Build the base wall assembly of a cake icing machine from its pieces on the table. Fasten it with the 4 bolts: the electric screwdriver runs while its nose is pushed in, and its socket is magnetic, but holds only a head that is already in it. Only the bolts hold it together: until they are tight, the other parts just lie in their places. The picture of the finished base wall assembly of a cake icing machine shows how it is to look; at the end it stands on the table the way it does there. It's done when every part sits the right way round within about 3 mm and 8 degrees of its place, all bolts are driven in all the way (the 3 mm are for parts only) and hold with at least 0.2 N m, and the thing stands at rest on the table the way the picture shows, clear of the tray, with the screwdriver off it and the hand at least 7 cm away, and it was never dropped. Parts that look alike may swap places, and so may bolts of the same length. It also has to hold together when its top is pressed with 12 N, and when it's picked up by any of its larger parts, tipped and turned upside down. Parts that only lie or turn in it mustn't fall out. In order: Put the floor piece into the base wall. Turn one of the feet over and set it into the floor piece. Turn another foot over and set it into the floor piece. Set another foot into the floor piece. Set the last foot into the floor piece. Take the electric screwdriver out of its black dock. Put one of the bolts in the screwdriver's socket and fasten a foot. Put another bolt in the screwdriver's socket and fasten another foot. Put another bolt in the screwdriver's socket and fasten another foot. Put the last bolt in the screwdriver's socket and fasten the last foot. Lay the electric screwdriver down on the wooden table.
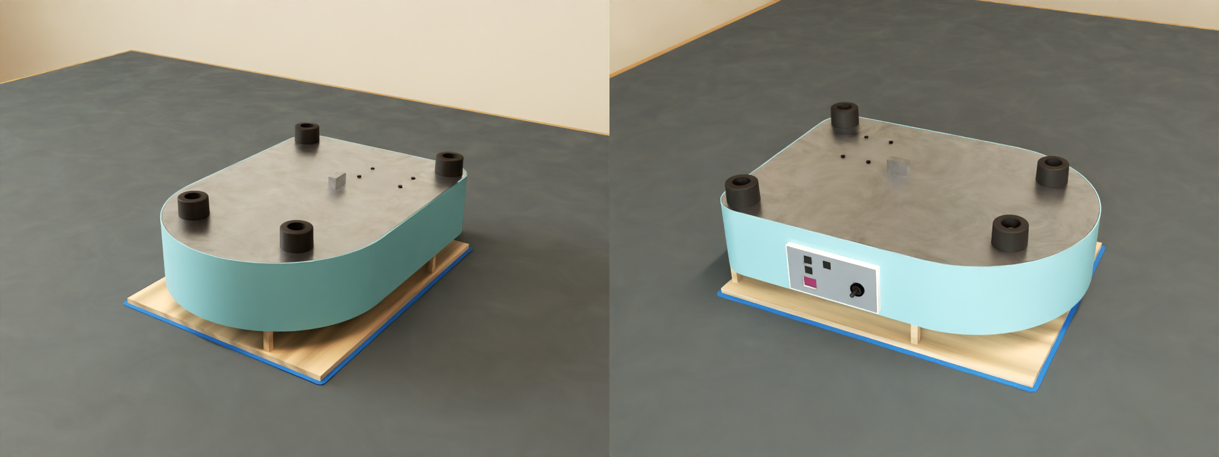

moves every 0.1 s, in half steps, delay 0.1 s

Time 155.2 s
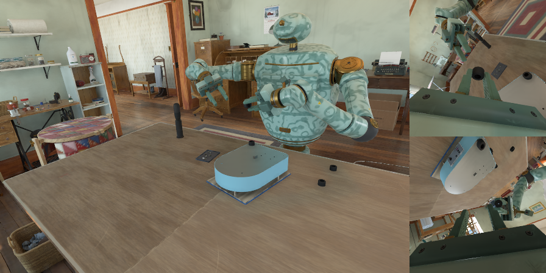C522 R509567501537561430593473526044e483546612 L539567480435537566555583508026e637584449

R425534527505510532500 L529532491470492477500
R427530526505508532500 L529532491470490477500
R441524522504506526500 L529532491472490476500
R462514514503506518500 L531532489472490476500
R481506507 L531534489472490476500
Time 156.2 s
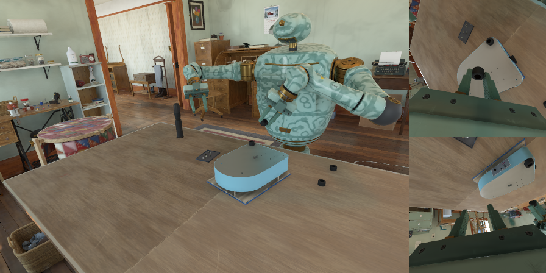C522 R489576508513571431598499517044e485546618 L554584474453586521585550485026e643565440

L530532487472490476500
L530530487472490476500
L532532485472490476500
L532532485470490477500
L532532487470490477500
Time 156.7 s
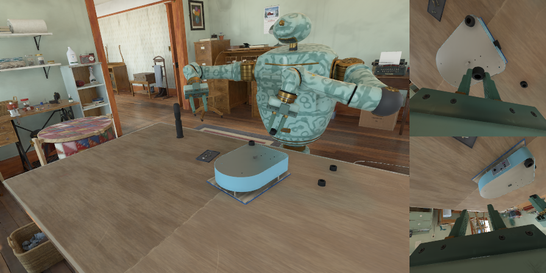C522 R489576508513571431598499517044e485546618 L562593470472596494595526484026e639557439

L533532488472490476500e472478503
L533536488474490478500
L531538489474490480500
L523544492479494485500
L512548496488496492500
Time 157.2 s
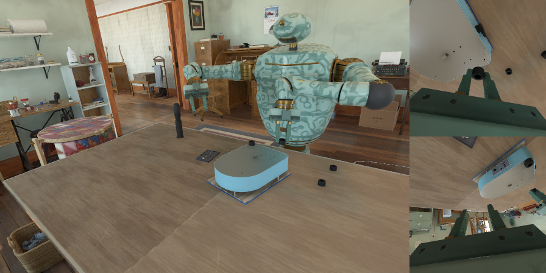C522 R489576508513571431598499517044e485546618 L570603467492594468599504488026e632553441

L504546499
L502538502500500498500
L503524504
R500498502 L500510502
hold
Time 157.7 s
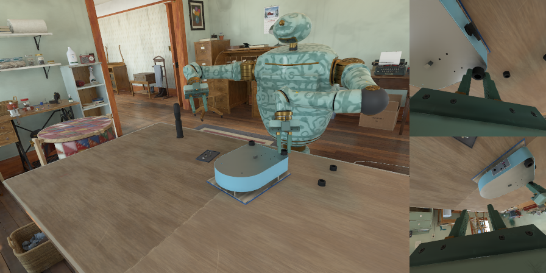C522 R489576508513571431598499517044e485546618 L571613467496594465599500489026e631559442

hold
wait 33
L502502502
L502506502500500502500
L502508500
L502506500
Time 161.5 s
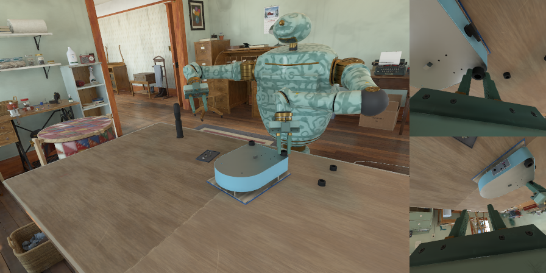C522 R489576508513571431598499517044e485546618 L571614467495594465599501489026e632560442

hold
hold
hold
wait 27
L500500502500500500516
hold
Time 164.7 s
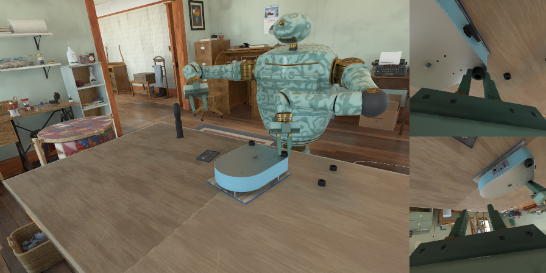C522 R489576508513571431598499517044e485546618 L571614467495594465599501489028e632560442

hold
hold
L500496500
L502486500
L504472499500500500504
L510454500504500499500
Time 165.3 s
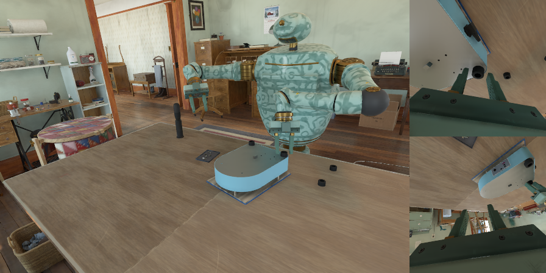C522 R489576508513571431598499517044e485546618 L571613467495594465599501489042e631559442

L518444499512500498500
L537464494522500496500e555490487
L553492489532500497500
R502500500500500502500 L563512488538500496500
L567518491537500494500
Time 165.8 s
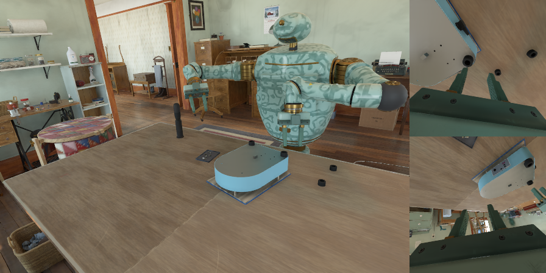C522 R489576508513571431598499517044e485546618 L582606465497599487599501489046e648557438

L569522499536500494500
L572522504536500496500
L576526508538500496500
L579530511537500494500
L582534517536500494500
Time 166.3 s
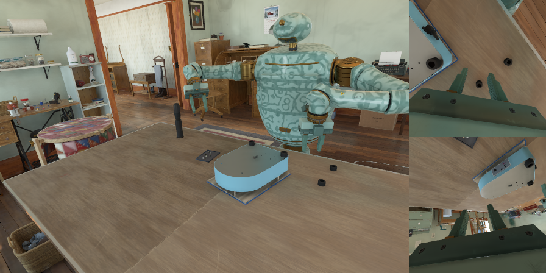C522 R489576508512571431598500517044e485546618 L601612466502598520599500489046e672562442

L585534520536500494500
L587538524536500494500
L585542524534500494500
L566546521526500496500
L543548515516500497500
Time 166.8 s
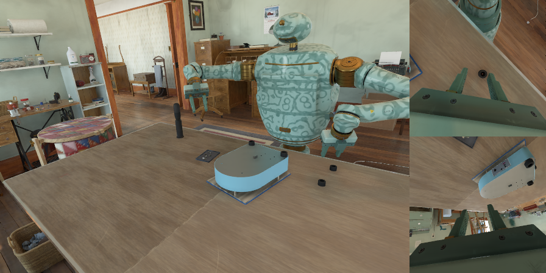C522 R489576508512571431598500517044e485546618 L622623471506588548599500489046e691562450

L521544507508500499500
L506534501
L500518500
hold
L500500500
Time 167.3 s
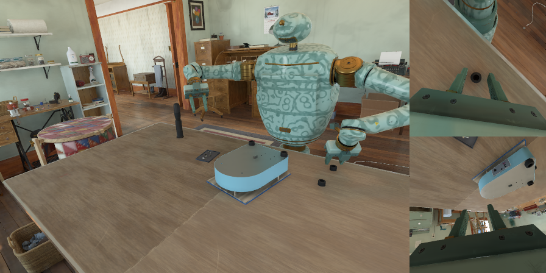C522 R489576508512571431598500517044e485546618 L625631472506586551599499489046e692565451

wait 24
L500502500
L500510498
L500518498502500500500
L500522498
L500520498
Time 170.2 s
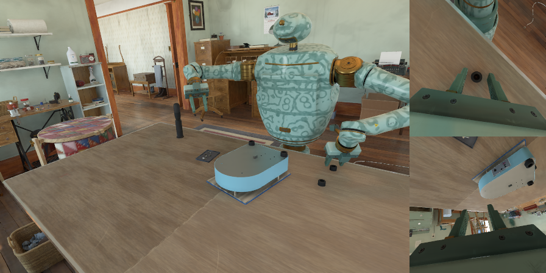C522 R489576508512571431598500517044e485546618 L625634472506585552599499489046e691566451

L500512500500500498500
hold
hold
L502498500500500500460
L502500500500500500460
